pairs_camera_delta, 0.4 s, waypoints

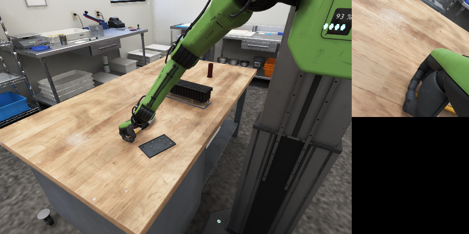R -233 118 944, -6 87 49, -81 -33 48, 0, tips 18 39 106, 19 52 108, 6 44 64, -10 42 57. Base. Camera 606, 0 -84 -54

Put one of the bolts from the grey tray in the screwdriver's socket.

position x=-2 y=-2 z=+3 rotation rx=-0.1 ry=+0.0 rz=+0.2 thumb thumb_x=+0 thumb_y=+4 thumb_z=-2 index index_x=+1 index_y=-3 index_z=-2 middle middle_x=+0 middle_y=+0 middle_z=+1 ring ring_x=+0 ring_y=-1 ring_z=+0 | base forward=+0 left=+0 turn_left=+0.0
